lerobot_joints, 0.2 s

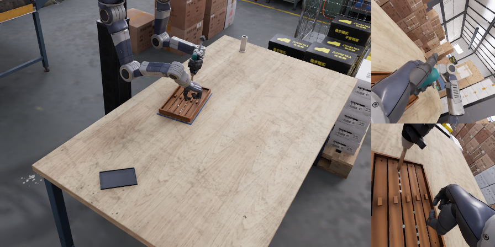R joints 7 28 -5 80 35 -89 -58, 527 -127 65, 0 0 -100, 48 88 0, 4, tips 18 33 106, 18 61 108, 6 44 75, -10 40 66, -21 39 60. L joints 39 1 -43 90 99 -65 7, 418 -31 210, -28 -94 20, -96 29 4, 0, tips 65 -96 78, 21 -45 88, 5 -38 81, -11 -36 76, -30 -55 79. Torso joints 575. Base. Camera 1277 -1450 1115, -40 68 -62, 83 55 7
{"right_j1.pos": 6.7, "right_j2.pos": 28.4, "right_j3.pos": -5.0, "right_j4.pos": 79.6, "right_j5.pos": 34.9, "right_j6.pos": -89.1, "right_j7.pos": -58.1, "right_grip.pos": 4, "right_thumb_x.pos": 17.5, "right_thumb_y.pos": 33.5, "right_thumb_z.pos": 106.3, "right_index_x.pos": 18.3, "right_index_y.pos": 60.8, "right_index_z.pos": 107.9, "right_middle_x.pos": 6.3, "right_middle_y.pos": 43.7, "right_middle_z.pos": 74.6, "right_ring_x.pos": -9.6, "right_ring_y.pos": 40.0, "right_ring_z.pos": 66.3, "right_little_x.pos": -21.2, "right_little_y.pos": 39.1, "right_little_z.pos": 59.6, "left_j1.pos": 39.2, "left_j2.pos": 1.0, "left_j3.pos": -43.1, "left_j4.pos": 90.4, "left_j5.pos": 98.7, "left_j6.pos": -65.3, "left_j7.pos": 6.7, "left_grip.pos": 0, "left_thumb_x.pos": 65.3, "left_thumb_y.pos": -96.1, "left_thumb_z.pos": 78.2, "left_index_x.pos": 21.2, "left_index_y.pos": -45.2, "left_index_z.pos": 88.1, "left_middle_x.pos": 4.6, "left_middle_y.pos": -38.2, "left_middle_z.pos": 81.2, "left_ring_x.pos": -11.2, "left_ring_y.pos": -35.9, "left_ring_z.pos": 75.5, "left_little_x.pos": -30.4, "left_little_y.pos": -54.6, "left_little_z.pos": 79.0, "t1.pos": 575.1, "forward.pos": 0.0, "left.pos": 0.0, "turn_left.pos": 0.0}

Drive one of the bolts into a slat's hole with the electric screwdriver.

{"right_j1.pos": 6.7, "right_j2.pos": 28.4, "right_j3.pos": -5.0, "right_j4.pos": 79.7, "right_j5.pos": 34.9, "right_j6.pos": -89.1, "right_j7.pos": -58.1, "right_grip.pos": 4, "right_thumb_x.pos": 17.2, "right_thumb_y.pos": 33.8, "right_thumb_z.pos": 106.4, "right_index_x.pos": 18.1, "right_index_y.pos": 60.0, "right_index_z.pos": 107.7, "right_middle_x.pos": 6.3, "right_middle_y.pos": 43.8, "right_middle_z.pos": 74.7, "right_ring_x.pos": -9.6, "right_ring_y.pos": 40.0, "right_ring_z.pos": 66.4, "right_little_x.pos": -21.1, "right_little_y.pos": 39.1, "right_little_z.pos": 60.4, "left_j1.pos": 39.1, "left_j2.pos": 1.1, "left_j3.pos": -43.0, "left_j4.pos": 91.4, "left_j5.pos": 98.2, "left_j6.pos": -65.1, "left_j7.pos": 7.9, "left_grip.pos": 0, "left_thumb_x.pos": 64.7, "left_thumb_y.pos": -95.4, "left_thumb_z.pos": 79.7, "left_index_x.pos": 21.2, "left_index_y.pos": -44.7, "left_index_z.pos": 82.5, "left_middle_x.pos": 4.7, "left_middle_y.pos": -39.7, "left_middle_z.pos": 76.6, "left_ring_x.pos": -11.2, "left_ring_y.pos": -36.1, "left_ring_z.pos": 72.8, "left_little_x.pos": -30.3, "left_little_y.pos": -54.7, "left_little_z.pos": 78.6, "t1.pos": 575.2, "forward.pos": 0.1, "left.pos": -0.2, "turn_left.pos": 0.0}
